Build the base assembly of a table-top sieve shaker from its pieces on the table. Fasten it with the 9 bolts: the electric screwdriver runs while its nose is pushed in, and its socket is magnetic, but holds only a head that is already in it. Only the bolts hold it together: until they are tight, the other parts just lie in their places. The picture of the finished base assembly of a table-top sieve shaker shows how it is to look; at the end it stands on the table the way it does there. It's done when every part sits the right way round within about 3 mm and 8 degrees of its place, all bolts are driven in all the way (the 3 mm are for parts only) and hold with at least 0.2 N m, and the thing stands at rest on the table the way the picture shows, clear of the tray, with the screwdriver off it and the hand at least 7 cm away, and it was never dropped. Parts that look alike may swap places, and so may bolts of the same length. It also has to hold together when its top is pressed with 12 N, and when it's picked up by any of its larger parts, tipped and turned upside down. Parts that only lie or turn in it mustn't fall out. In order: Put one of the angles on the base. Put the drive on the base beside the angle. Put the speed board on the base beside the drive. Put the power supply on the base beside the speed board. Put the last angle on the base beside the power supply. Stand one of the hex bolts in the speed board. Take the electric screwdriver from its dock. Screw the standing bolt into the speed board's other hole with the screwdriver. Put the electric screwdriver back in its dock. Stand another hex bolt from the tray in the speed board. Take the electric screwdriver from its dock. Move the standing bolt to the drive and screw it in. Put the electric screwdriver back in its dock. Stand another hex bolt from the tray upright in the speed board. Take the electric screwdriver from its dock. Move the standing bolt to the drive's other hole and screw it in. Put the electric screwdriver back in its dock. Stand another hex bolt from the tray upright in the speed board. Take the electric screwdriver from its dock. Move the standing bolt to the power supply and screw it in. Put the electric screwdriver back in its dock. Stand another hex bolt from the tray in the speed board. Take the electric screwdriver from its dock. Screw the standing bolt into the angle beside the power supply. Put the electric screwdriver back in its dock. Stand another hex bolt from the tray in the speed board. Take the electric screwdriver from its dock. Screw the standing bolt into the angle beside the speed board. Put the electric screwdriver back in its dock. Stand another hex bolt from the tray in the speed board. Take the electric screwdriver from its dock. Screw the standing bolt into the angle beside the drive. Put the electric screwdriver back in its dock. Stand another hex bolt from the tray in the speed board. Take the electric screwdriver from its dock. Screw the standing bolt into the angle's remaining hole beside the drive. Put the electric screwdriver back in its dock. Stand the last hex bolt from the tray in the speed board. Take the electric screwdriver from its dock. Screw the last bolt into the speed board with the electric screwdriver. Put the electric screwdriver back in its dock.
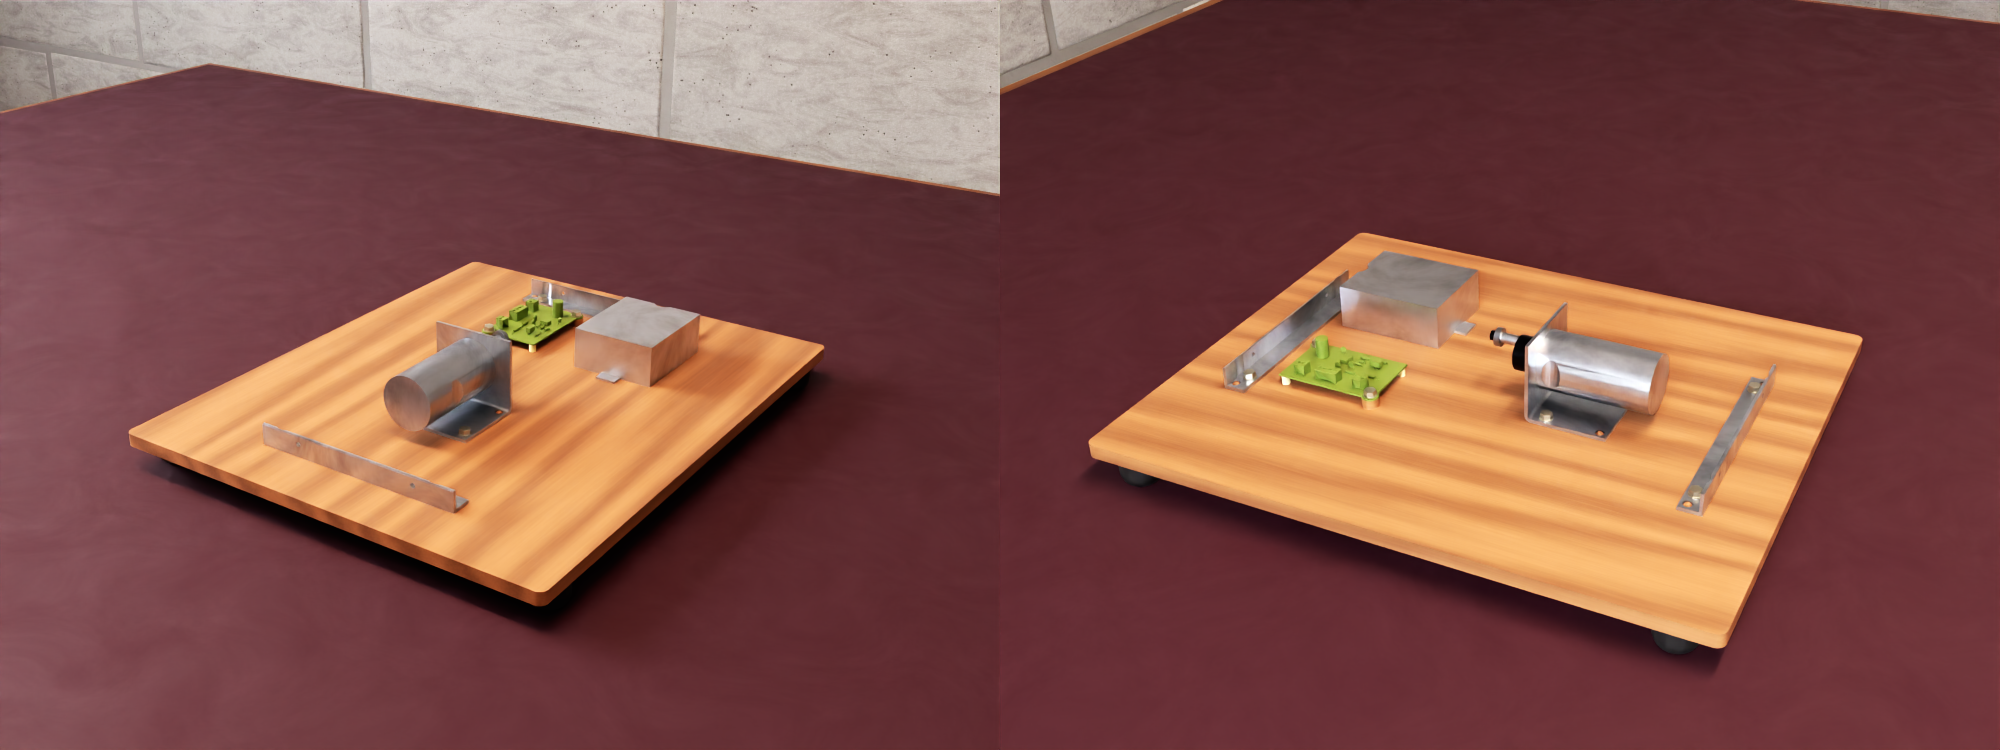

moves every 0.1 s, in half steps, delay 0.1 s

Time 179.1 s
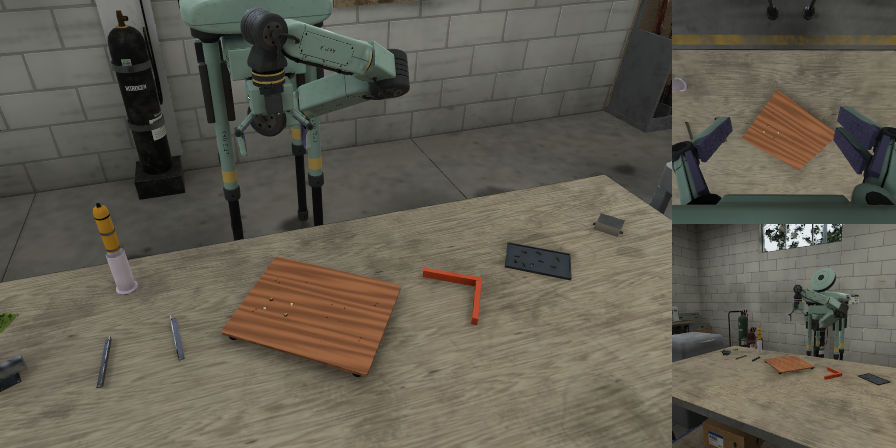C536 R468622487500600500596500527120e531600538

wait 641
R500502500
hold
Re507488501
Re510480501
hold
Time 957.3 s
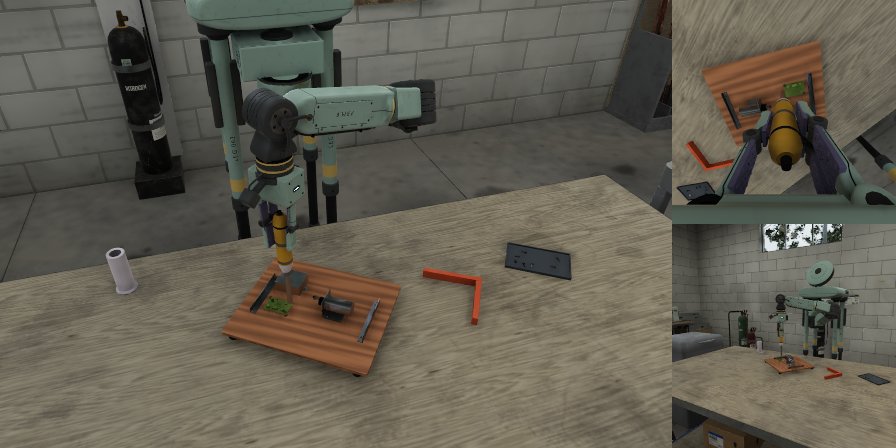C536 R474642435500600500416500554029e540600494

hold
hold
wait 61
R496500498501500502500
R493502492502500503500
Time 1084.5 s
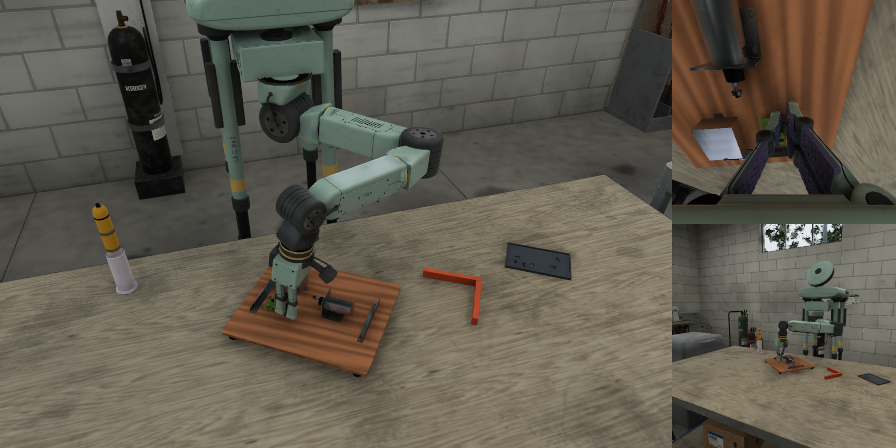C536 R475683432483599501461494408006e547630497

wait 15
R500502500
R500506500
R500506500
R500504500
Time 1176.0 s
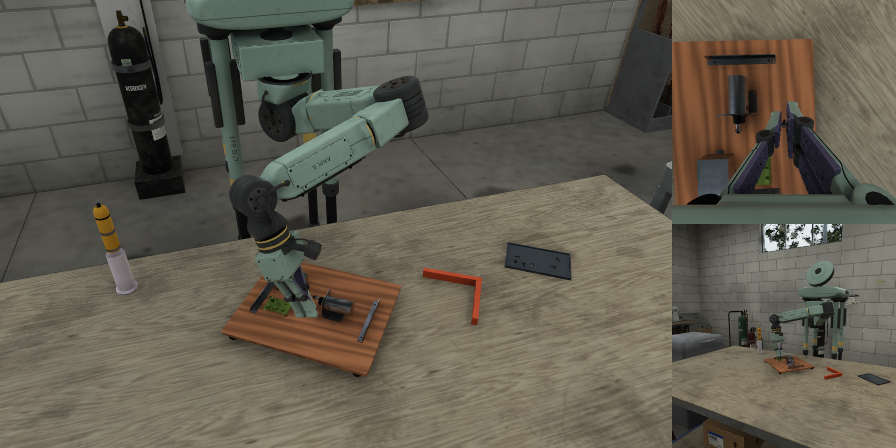C536 R488672417544588481462499407006e530598483

R555496443478496437500
R553500443477496439500
R550510446480498445500
R544522456486498455500
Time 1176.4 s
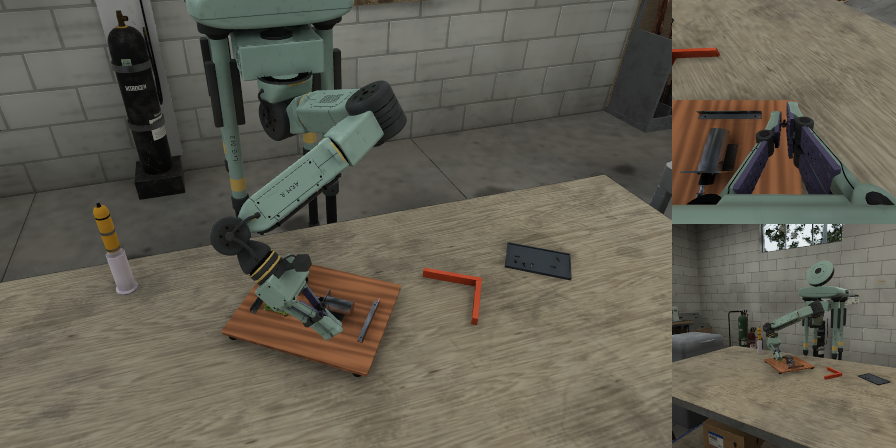C536 R499673405577557471465500406006e516598472

R536534466487498466500
R526542476493500479500
R517544486496500489500
R509536492
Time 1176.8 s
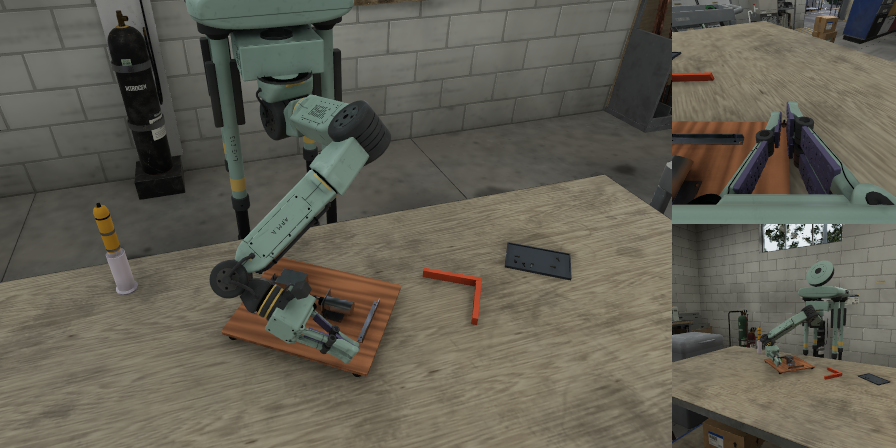C536 R505680399586541469466500406006e511606466

R502524496
R502510499
hold
hold
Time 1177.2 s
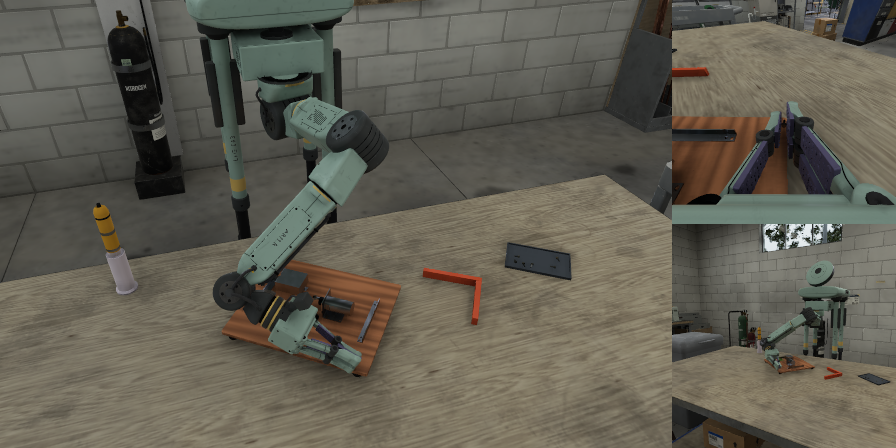C536 R505683399586540469466500406006e510608465

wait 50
R500502500
R497506499
R497512499
R497512499
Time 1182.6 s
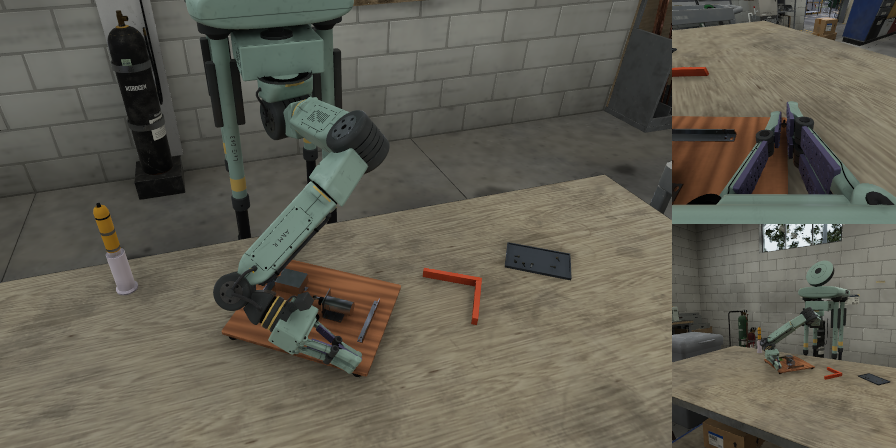C536 R505684398586540469466500406006e510609465

R500514500
R500516500
R500518500
hold
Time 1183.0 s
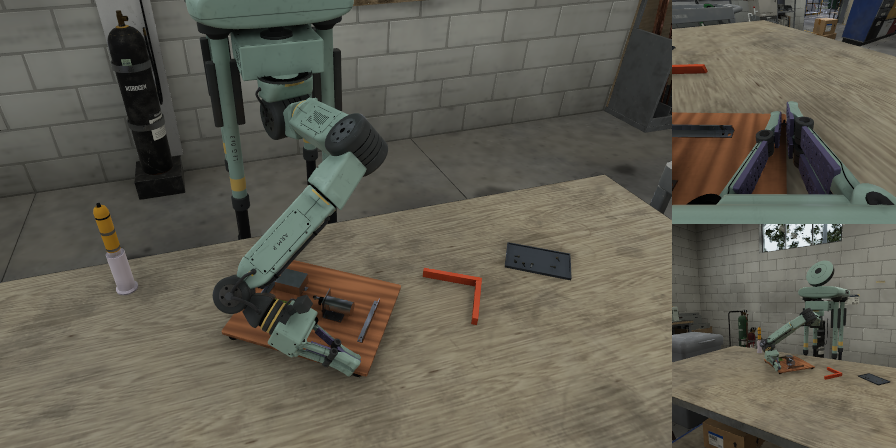C536 R505686398586540469466500406006e510610465

R498500501
hold
R498502501500500500508
hold
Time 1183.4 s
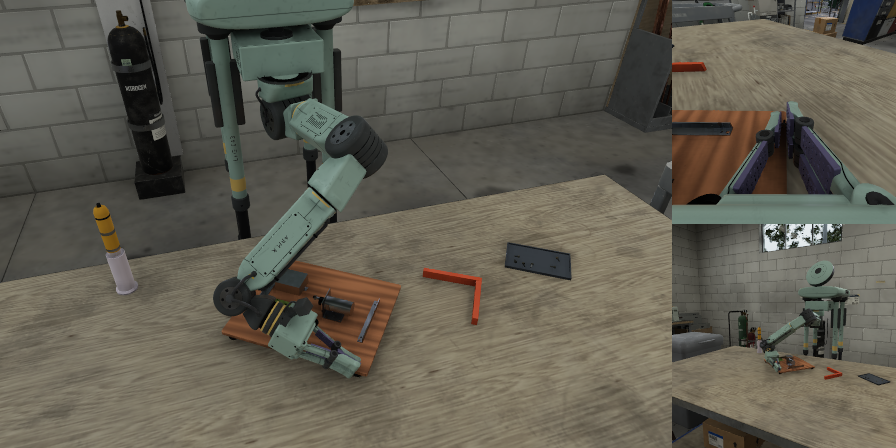C536 R505687398586540469466500406006e510610465

hold
hold
hold
R500500500499500498500
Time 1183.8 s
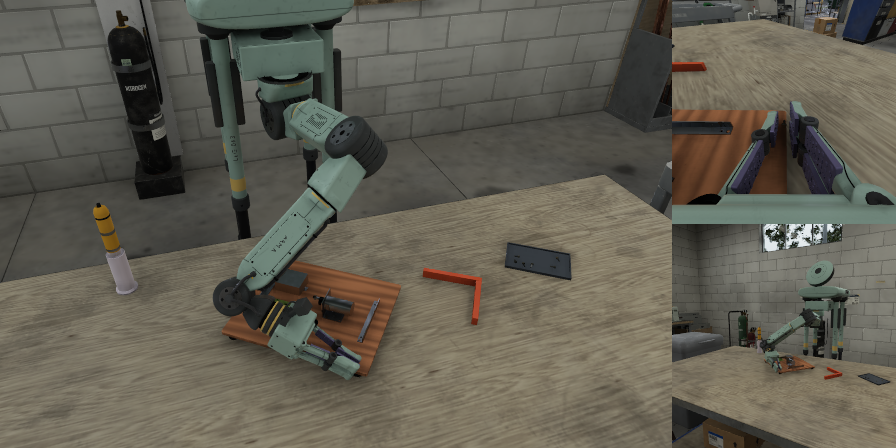C536 R505687399586540469466500406014e510610465

R498500501
R497500502500500496500
R497500502
hold
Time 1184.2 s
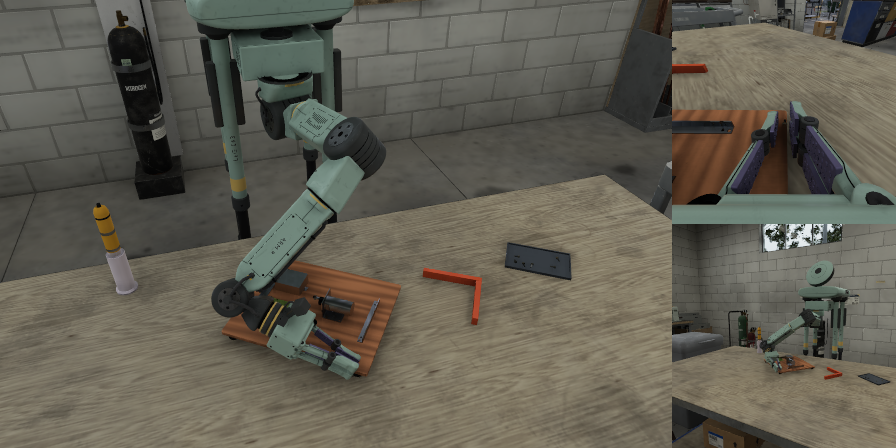C536 R504687399587538468466500406014e508611464

hold
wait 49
R500500500499502498500
hold
hold
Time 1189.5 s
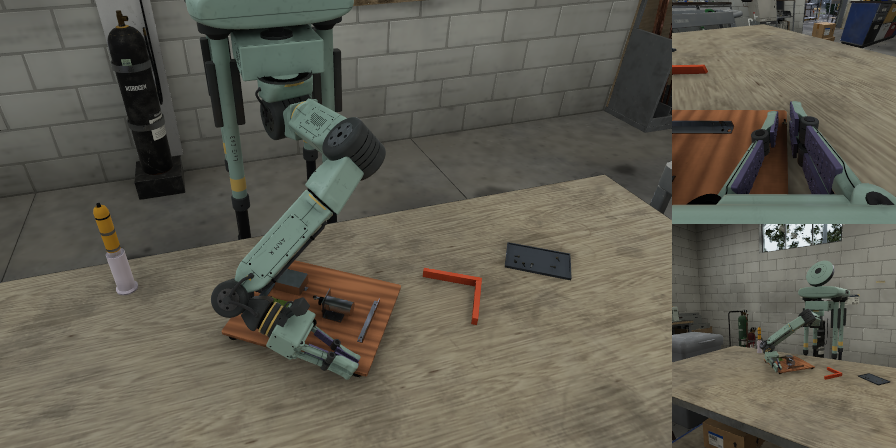C536 R504687399587537468465500406014e508611464

R500500500500500500486
hold
hold
hold
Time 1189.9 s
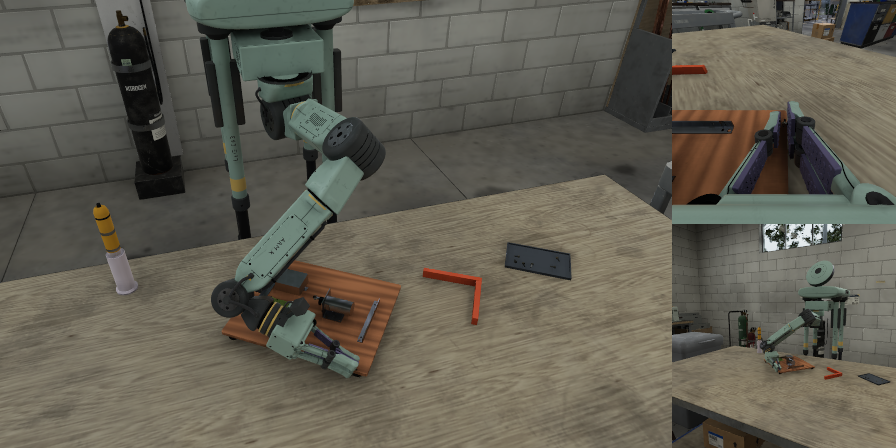C536 R504687399587537468465500406007e508611464

R500500500
hold
hold
hold
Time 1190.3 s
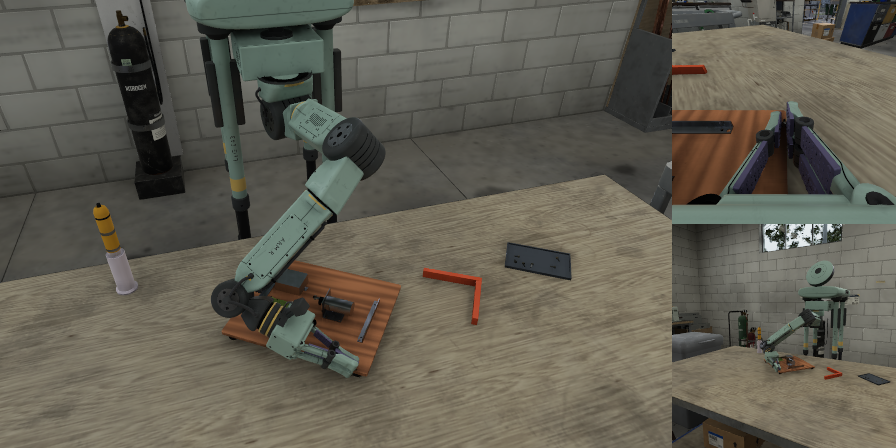C536 R504687399587537467465500406006e508611464

hold
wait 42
R500496500
R500492500
R499486498
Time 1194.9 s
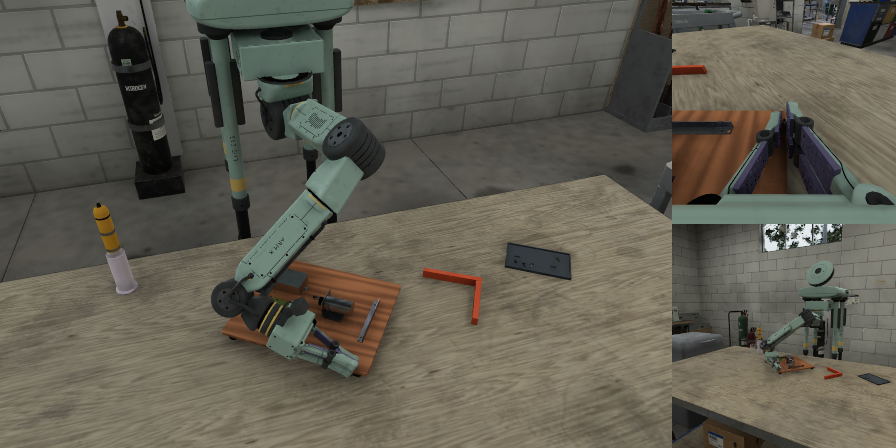C536 R504686399587537468465500406006e508610464

R499482498
R497474502503500505500
R493468504504500511500
R491460508508500523500
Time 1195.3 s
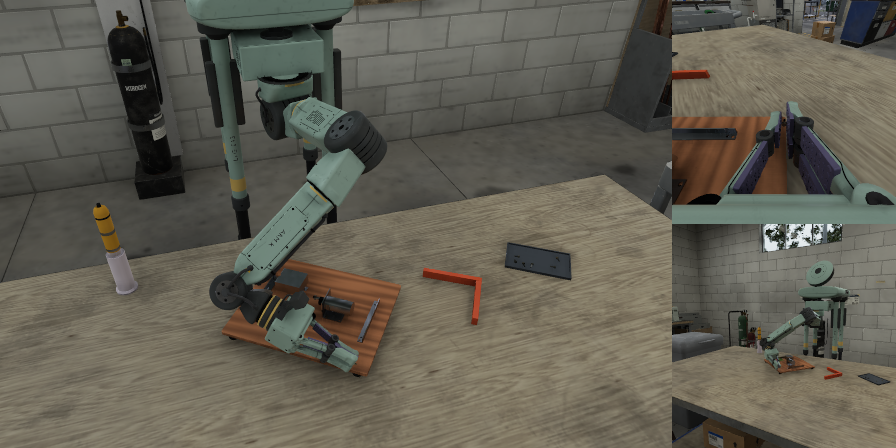C536 R503681399585541468465500406006e510606466

R486460515515500535500
R477460524520500548500
R468470537523500556500
R457482550525500560500
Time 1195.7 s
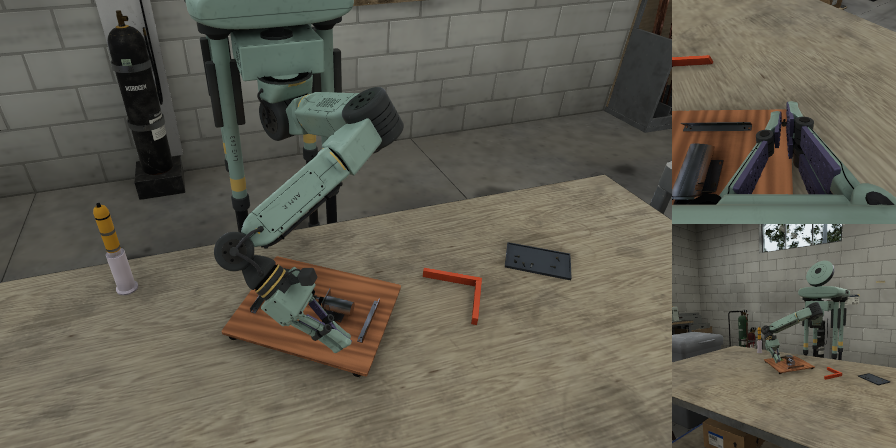C536 R498673405567571476464502407006e521598476

R449494556527500560500
R444500559528500562500
R443504558528500562500
R441506559527500560500
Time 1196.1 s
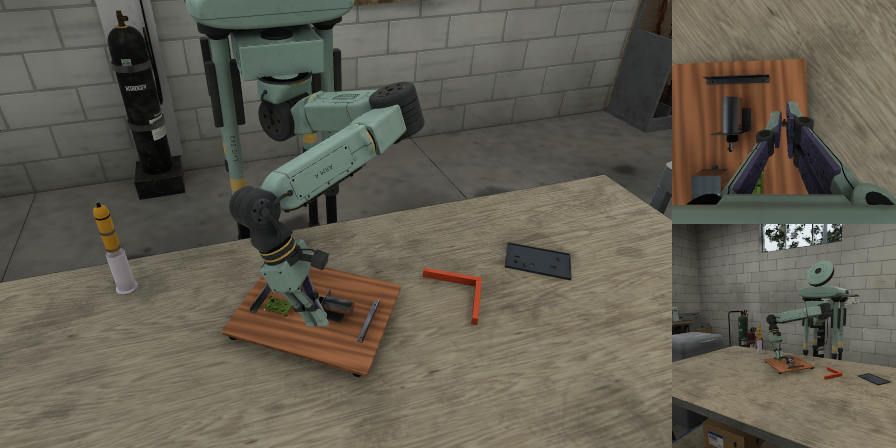C536 R487672417529596493462504408006e533602485

R443510558527500556500
R452520553522500547500
R462530542518500536500
R474536531511500524500
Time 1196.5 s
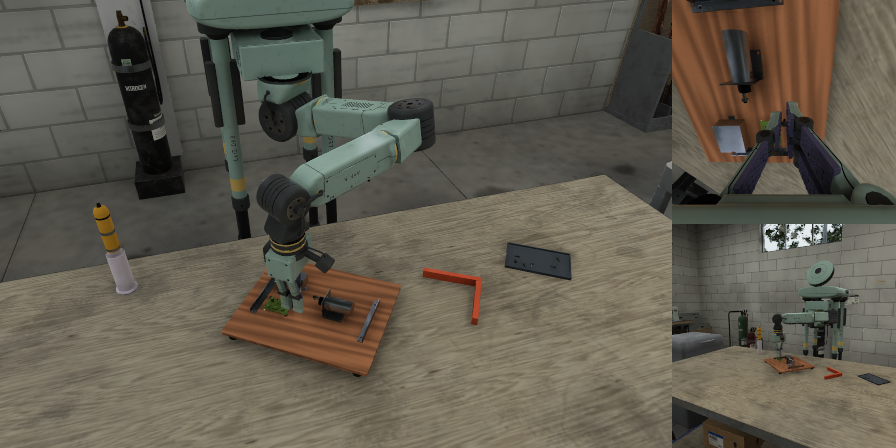C536 R477675429495599509460506409006e541613490

R485534518506500510500
R493526508
R498518504501500502500
hold
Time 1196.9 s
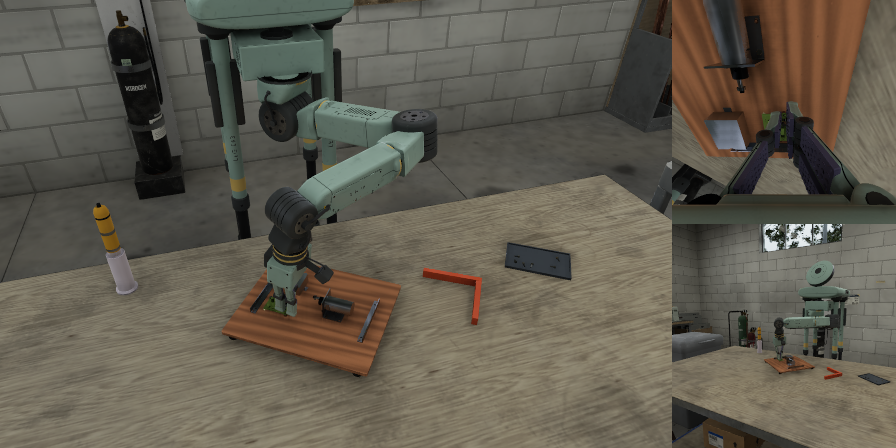C536 R474681431489599512460507409006e542617491

R502502499
hold
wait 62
R500504500
R501508502502502499500
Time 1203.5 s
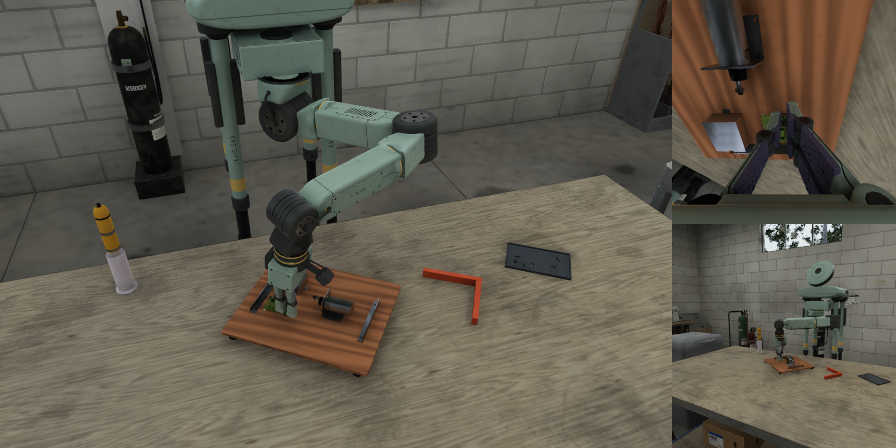C536 R475682431489599512460507409006e542618491

R499510503
R499506503
R499504503
R500502500
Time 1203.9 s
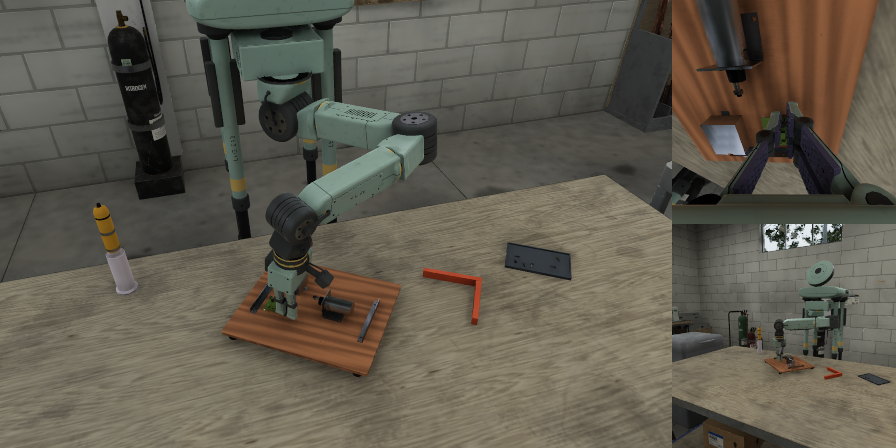C536 R475683431490599513459507409006e542618490

hold
hold
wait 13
R498498501
R498498501502500499500
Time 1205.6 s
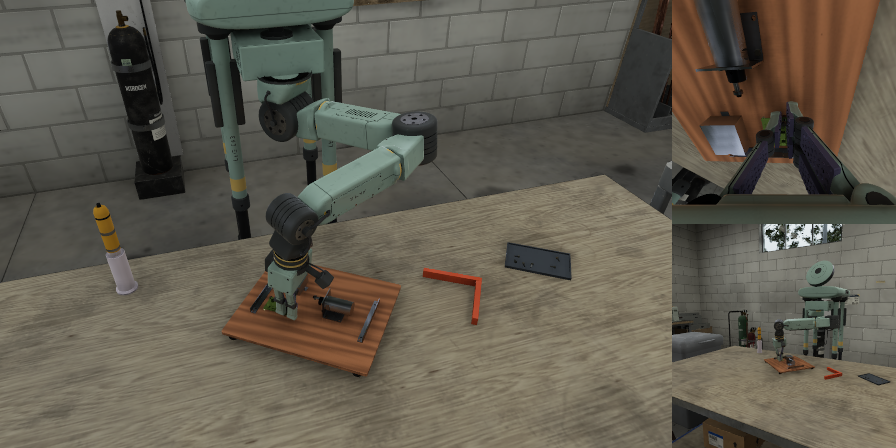C536 R474683431490599513459507409006e542618490

hold
hold
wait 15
R500500500502500499500
hold
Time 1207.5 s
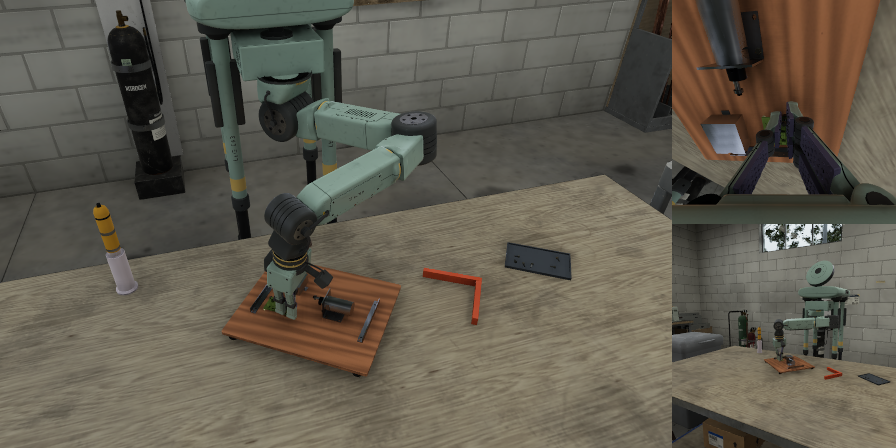C536 R474683432491599513459508409006e541618490

hold
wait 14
R499500498
R499500498502500499500
hold
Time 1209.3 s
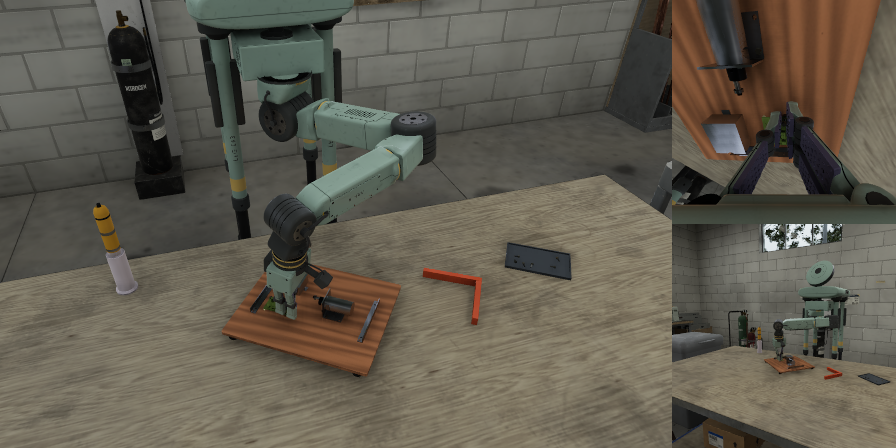C536 R474683431491599514459509409006e541618489

hold
hold
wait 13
R499504498
R499506498
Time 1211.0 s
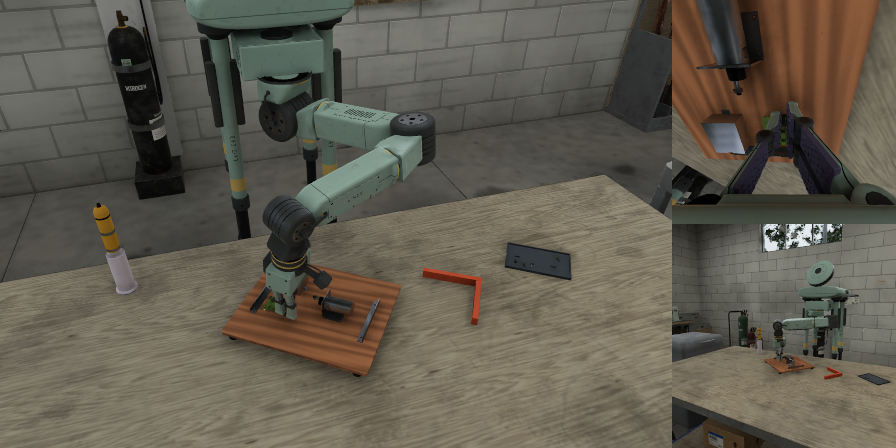C536 R474683431491599515459510409006e540618489

R499506498
R500506500
R500506500
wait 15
R500504500
R501500502
R501494502
R502490499
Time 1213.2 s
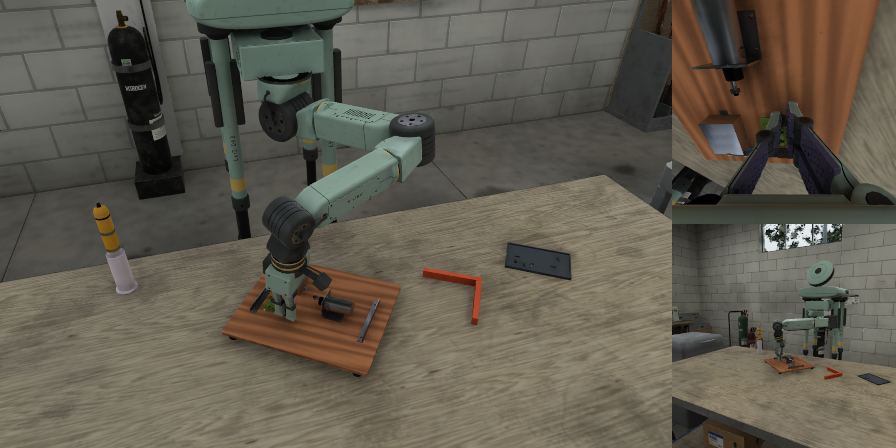C536 R474684431491599515459510409006e540618489

R501490497
R499494498
R500496500
hold
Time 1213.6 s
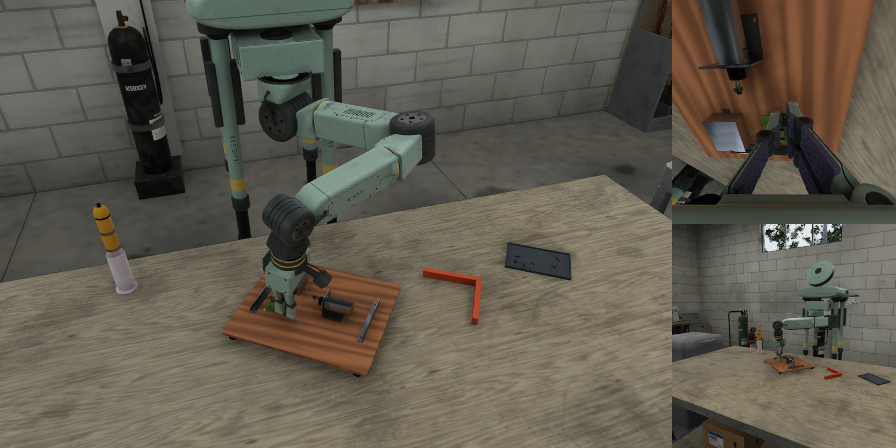C536 R474682431491599515459510409006e540617489

R500498500
hold
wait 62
R500504500497502502500
R499508503495502503500
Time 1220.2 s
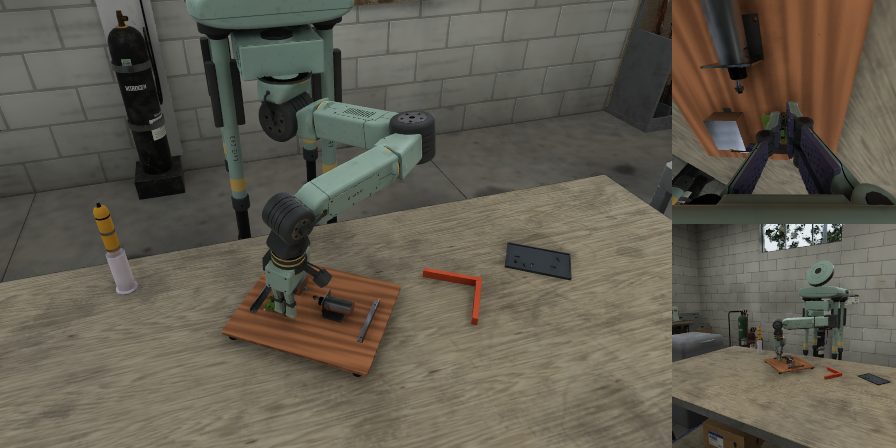C536 R474682431491599515459510409006e541617489

R499506503
R501504502
hold
R500502500
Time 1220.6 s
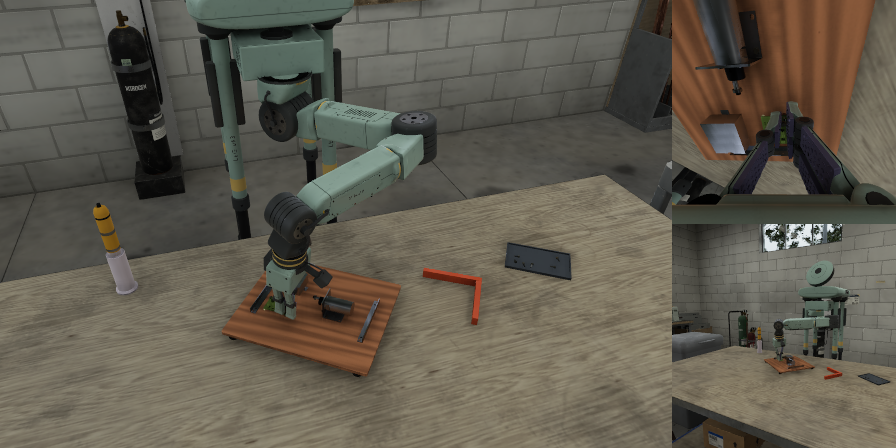C536 R474683431490599513458507410006e541618490

hold
hold
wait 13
R501500502497500499500
hold
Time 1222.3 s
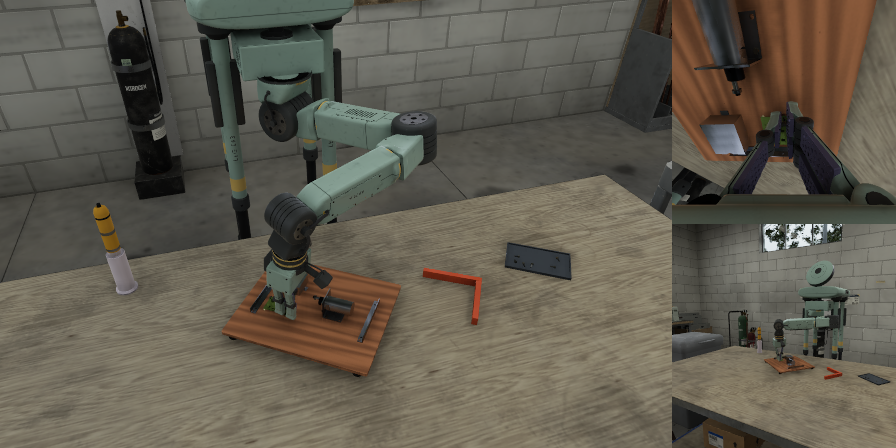C536 R474683431490599512458507409006e542618490

hold
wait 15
R500502500
R500506500
R500508500
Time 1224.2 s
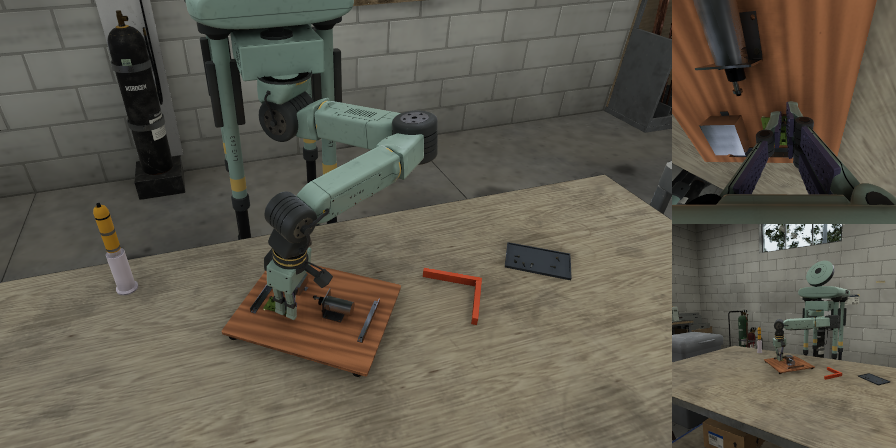C536 R474684432490599511458506409006e542618491

hold
R501502502
hold
hold
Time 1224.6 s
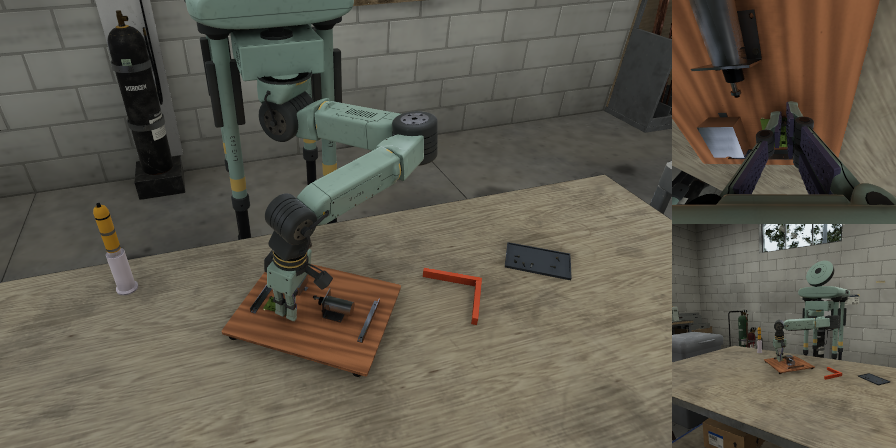C536 R474684432490599511458506409006e542618491

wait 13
R500502500
R500504500
R500504500
R500504500
hold
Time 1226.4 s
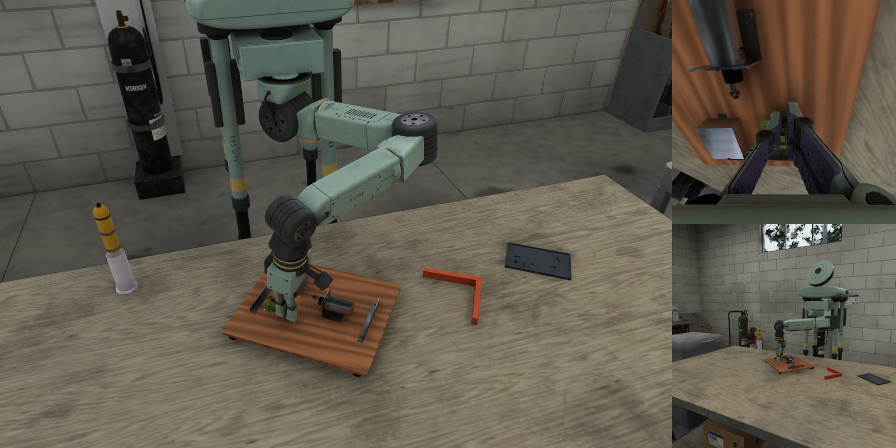C536 R474685432490599511458506409006e542619490

hold
hold
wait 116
R500502500500500500515
R500502500500500500505
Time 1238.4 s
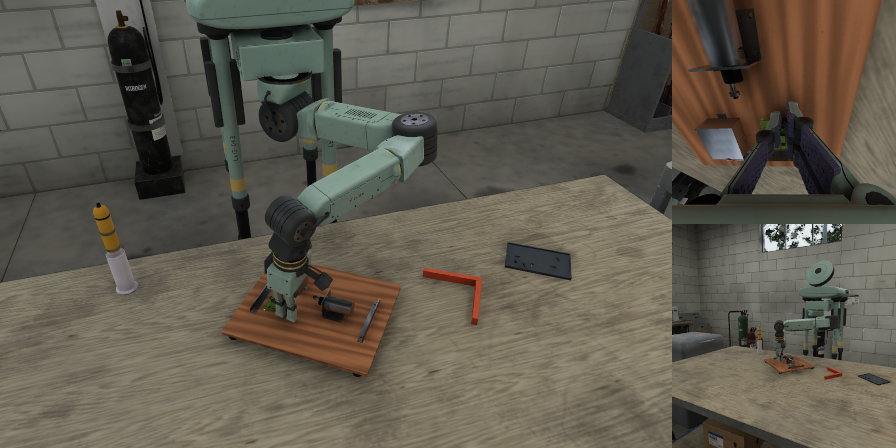C536 R474685432490599512458506409006e542619490

hold
hold
R500498500
R500494500
